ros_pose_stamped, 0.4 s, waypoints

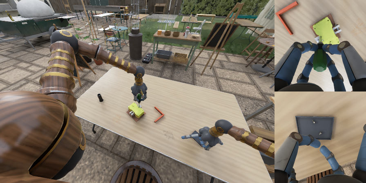R 528 -359 805, 0 0 -100, -97 -24 0, 6, tips 0 -13 163, 146 0 158, 0 13 163, -146 0 158. L 616 223 986, 0 -2 -100, -99 14 -1, 25, tips 0 22 178, 22 0 179, 0 -23 178, -22 0 178. Base. Head 23 46. Camera 111 30 1635, 64 27 -72, 38 -92 0
right_pose: {position: {x: 0.5281, y: -0.3586, z: 0.8053}, orientation: {x: -0.788, y: 0.615, z: 0.000, w: 0.000}}
right_gripper: {position: 0.0060}
right_thumb: {thumb_x: 0.0000, thumb_y: -0.0127, thumb_z: 0.1631}
right_index: {index_x: 0.1460, index_y: -0.0002, index_z: 0.1575}
right_middle: {middle_x: -0.0002, middle_y: 0.0129, middle_z: 0.1632}
right_ring: {ring_x: -0.1458, ring_y: 0.0000, ring_z: 0.1577}
left_pose: {position: {x: 0.6164, y: 0.2226, z: 0.9863}, orientation: {x: 0.654, y: -0.757, z: 0.008, w: 0.004}}
left_gripper: {position: 0.0250}
left_thumb: {thumb_x: 0.0000, thumb_y: 0.0220, thumb_z: 0.1776}
left_index: {index_x: 0.0220, index_y: 0.0001, index_z: 0.1786}
left_middle: {middle_x: -0.0002, middle_y: -0.0227, middle_z: 0.1780}
left_ring: {ring_x: -0.0222, ring_y: 0.0000, ring_z: 0.1782}
base: {forward: 0.0000, left: 0.0000, turn_left: 0.000}
head: {pan: 0.394, tilt: 0.799}

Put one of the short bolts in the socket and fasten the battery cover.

right_pose: {position: {x: 0.5416, y: -0.3645, z: 0.7804}, orientation: {x: -0.823, y: 0.568, z: 0.001, w: 0.001}}
right_gripper: {position: 0.0063}
right_thumb: {thumb_x: 0.0000, thumb_y: -0.0128, thumb_z: 0.1631}
right_index: {index_x: 0.1459, index_y: -0.0002, index_z: 0.1576}
right_middle: {middle_x: -0.0002, middle_y: 0.0131, middle_z: 0.1634}
right_ring: {ring_x: -0.1456, ring_y: 0.0000, ring_z: 0.1581}
left_pose: {position: {x: 0.6161, y: 0.2226, z: 0.9964}, orientation: {x: 0.652, y: -0.758, z: 0.007, w: 0.005}}
left_gripper: {position: 0.0101}
left_thumb: {thumb_x: 0.0020, thumb_y: -0.0041, thumb_z: 0.1616}
left_index: {index_x: -0.0175, index_y: 0.0011, index_z: 0.1501}
left_middle: {middle_x: -0.0009, middle_y: 0.0153, middle_z: 0.1515}
left_ring: {ring_x: 0.0157, ring_y: -0.0018, ring_z: 0.1512}
head: {pan: 0.392, tilt: 0.799}
